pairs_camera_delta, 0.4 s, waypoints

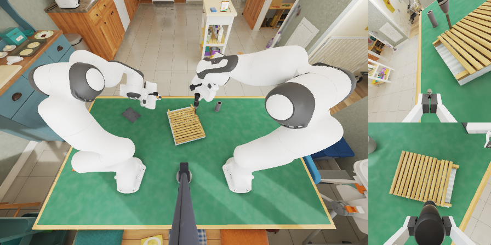R 93 -182 841, -41 64 65, -49 -75 44, 36. L -195 -199 975, 83 7 55, -7 100 -2, 2. Head 0 60. Camera 1656, 0 -50 -87

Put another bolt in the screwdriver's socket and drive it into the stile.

R: position x=+0 y=+3 z=+4 rotation rx=+0.1 ry=+0.0 rz=-0.2 grip=-10 | L: position x=+27 y=-13 z=+3 rotation rx=-15.8 ry=+11.7 rz=-16.6 grip=-2 | head pan=-0.1 tilt=+0.0
